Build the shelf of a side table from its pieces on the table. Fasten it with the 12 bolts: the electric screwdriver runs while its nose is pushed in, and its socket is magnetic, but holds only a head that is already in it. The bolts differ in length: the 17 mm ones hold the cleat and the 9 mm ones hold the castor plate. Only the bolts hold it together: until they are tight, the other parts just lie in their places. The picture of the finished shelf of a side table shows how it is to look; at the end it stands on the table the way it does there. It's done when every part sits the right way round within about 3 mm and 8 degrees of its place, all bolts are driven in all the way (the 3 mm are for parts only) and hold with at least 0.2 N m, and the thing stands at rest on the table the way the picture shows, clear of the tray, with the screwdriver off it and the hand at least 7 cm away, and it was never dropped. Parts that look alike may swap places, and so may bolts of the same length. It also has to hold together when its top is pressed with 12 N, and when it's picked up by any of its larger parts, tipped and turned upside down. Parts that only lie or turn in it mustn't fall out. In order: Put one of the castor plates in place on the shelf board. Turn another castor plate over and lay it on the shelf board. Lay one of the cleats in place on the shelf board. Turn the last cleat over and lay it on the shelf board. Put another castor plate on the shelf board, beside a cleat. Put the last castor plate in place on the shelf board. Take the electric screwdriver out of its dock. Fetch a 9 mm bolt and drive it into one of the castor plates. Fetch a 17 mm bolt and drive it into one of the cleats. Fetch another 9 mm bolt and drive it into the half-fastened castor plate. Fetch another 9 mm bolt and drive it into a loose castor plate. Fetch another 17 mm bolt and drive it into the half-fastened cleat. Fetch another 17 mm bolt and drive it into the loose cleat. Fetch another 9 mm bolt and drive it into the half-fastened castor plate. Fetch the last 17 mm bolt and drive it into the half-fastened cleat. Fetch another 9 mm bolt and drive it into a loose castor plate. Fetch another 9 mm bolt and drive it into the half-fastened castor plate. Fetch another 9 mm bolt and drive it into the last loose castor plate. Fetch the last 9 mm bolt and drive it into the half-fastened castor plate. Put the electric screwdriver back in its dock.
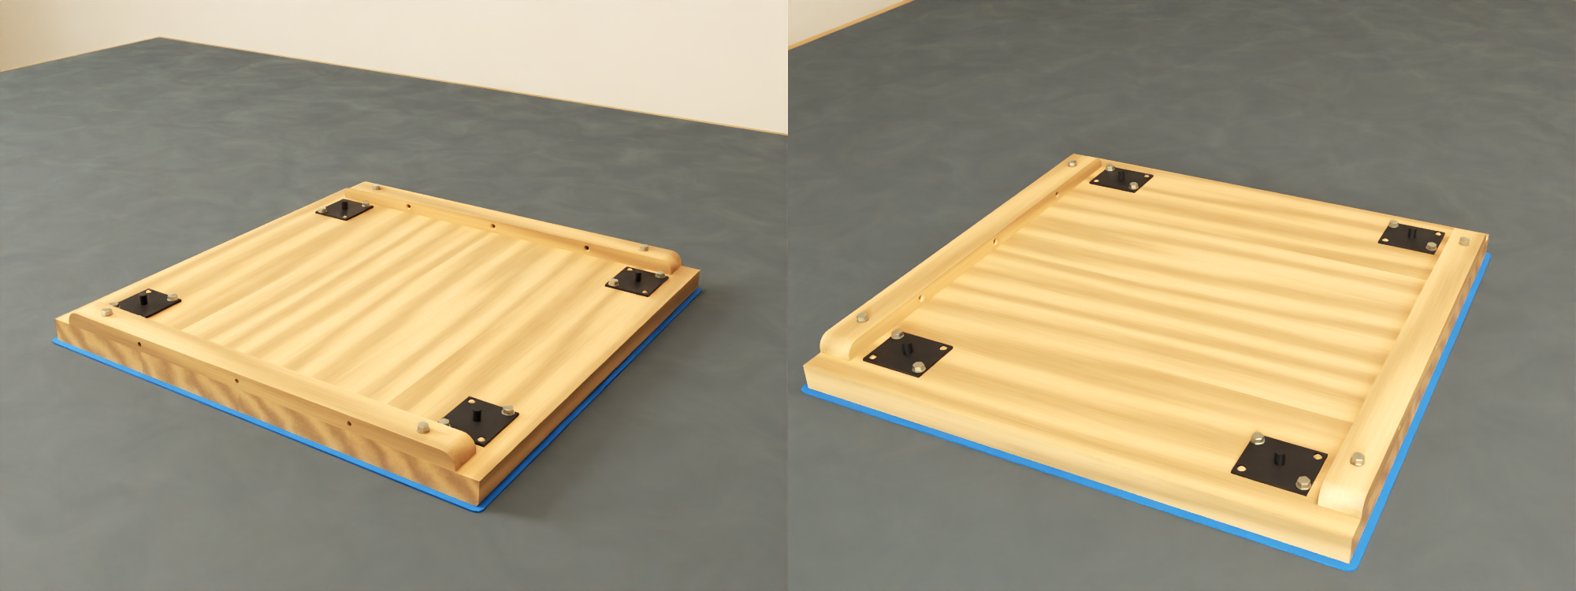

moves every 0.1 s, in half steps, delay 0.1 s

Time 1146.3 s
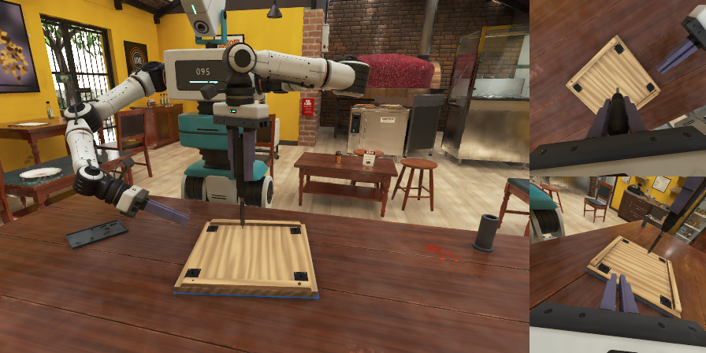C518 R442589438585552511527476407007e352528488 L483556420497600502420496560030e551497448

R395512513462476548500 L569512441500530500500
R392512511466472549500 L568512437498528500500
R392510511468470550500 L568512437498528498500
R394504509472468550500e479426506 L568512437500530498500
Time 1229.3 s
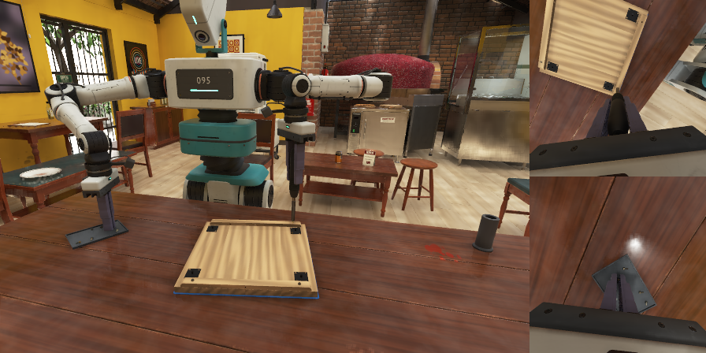C518 R382607454501600500507500400006e329513503 L517569457499600503457497590030e584502489

R506500499500500500504
L500500500
hold
L502502500
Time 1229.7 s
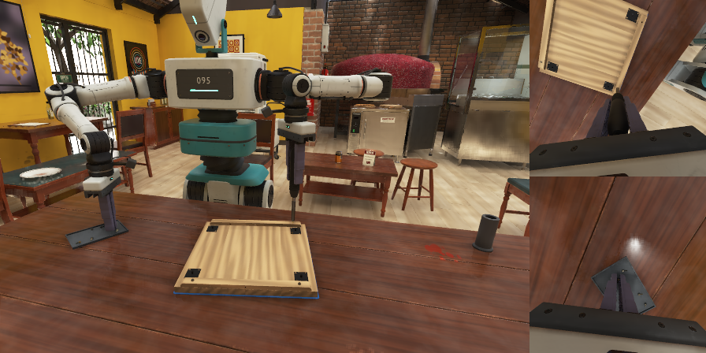C518 R383607454500600500507500400010e329513502 L517569457499600503457497590030e584502489

L504502501
L503502504
R500498500 L499502506
R500492498 L497502505
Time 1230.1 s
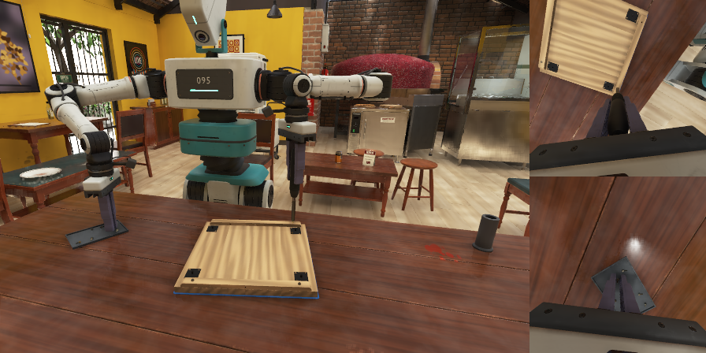C518 R383607454501600500507500400010e329513502 L518569457498600502457497590030e584502490

R493484497498500502503 L494502501
R485478497499500508500 L495502497
R481478497500500512500 L497502496
R484486499500500510495 L501502496
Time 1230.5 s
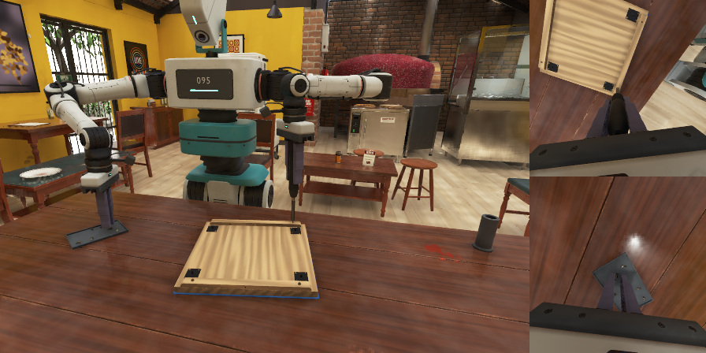C518 R381603453497600500507500400013e329512502 L517569457499600503457497590030e584502488

R488492500499500508500 L502504498
L502506500
L500508502
L500512500
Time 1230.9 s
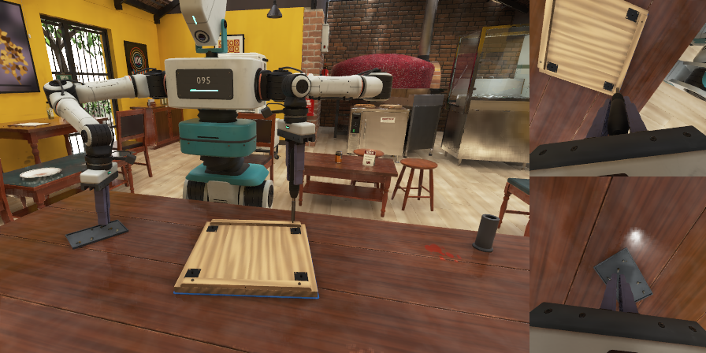C518 R379602453492600499507500400006e329510501 L517570457499600503457497590030e584502489

L500512500
L500510500
hold
hold
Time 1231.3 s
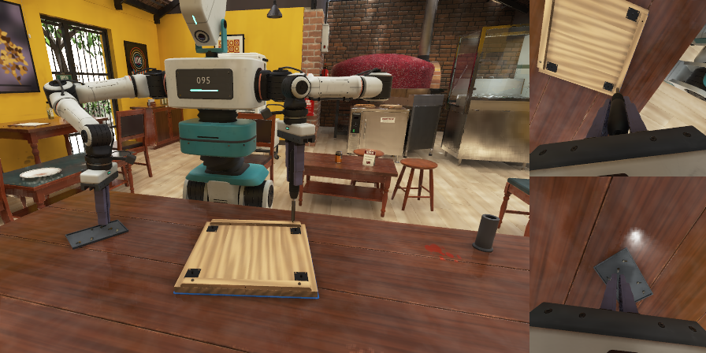C518 R379602453492600499507500400006e329510501 L517570457499600503457497590030e584502489

hold
L500510500
hold
L500510500
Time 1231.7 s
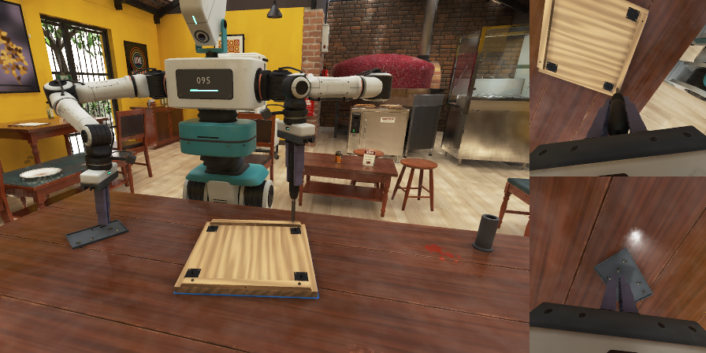C518 R379602453492600499507500400006e329510501 L517570457499600503457497590030e584502489

hold
L502510500
hold
L500510500
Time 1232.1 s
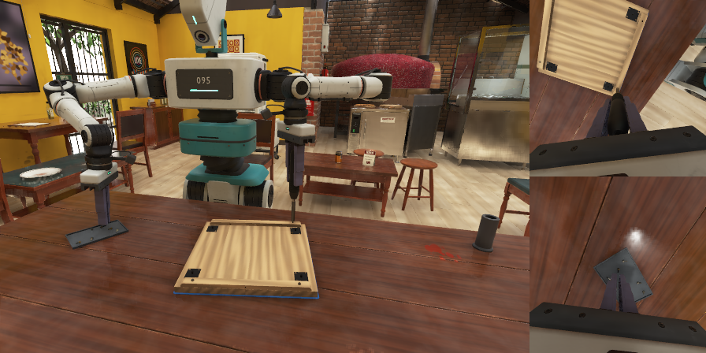C518 R379602453492600499507500400006e329510501 L517571457499600503457497590030e584502489

L500510500
hold
L502510500
hold
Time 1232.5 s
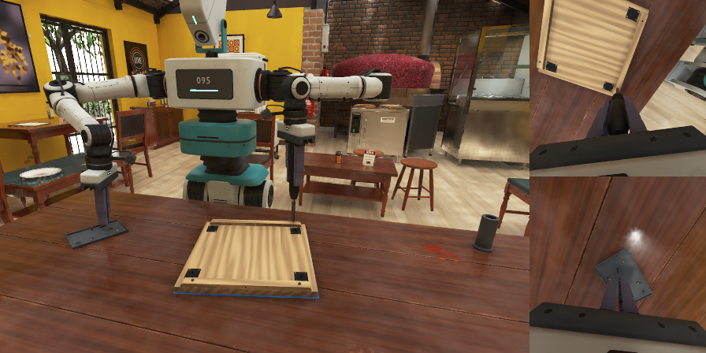C518 R379602453492600499507500400006e329510501 L517571457499600503457497590030e584502489

hold
L500510500
hold
L500512500
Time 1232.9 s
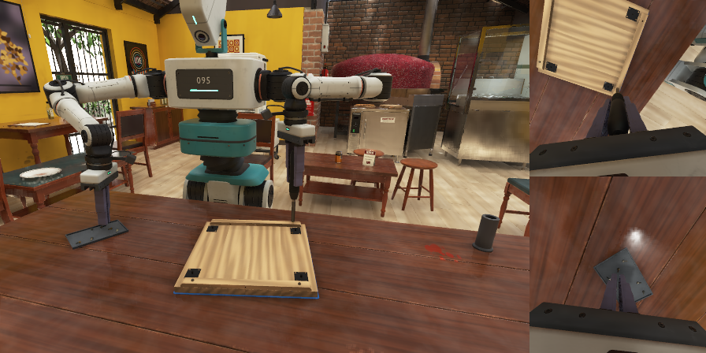C518 R379602453492600499507500400006e329510501 L517571457499600503457497590030e584502489

hold
hold
hold
hold
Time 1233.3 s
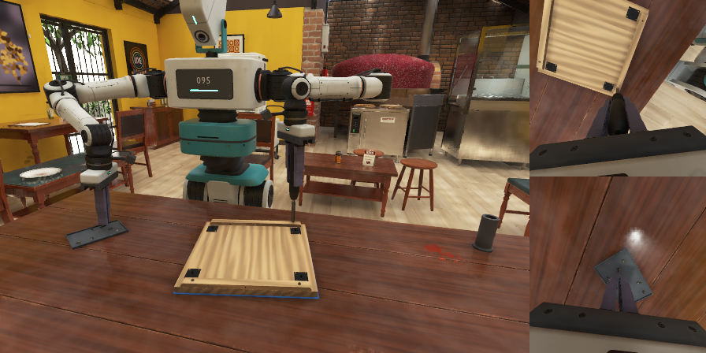C518 R379602453492600499507500400006e329510501 L517571457499600503457497590030e584502489

hold
hold
hold
hold
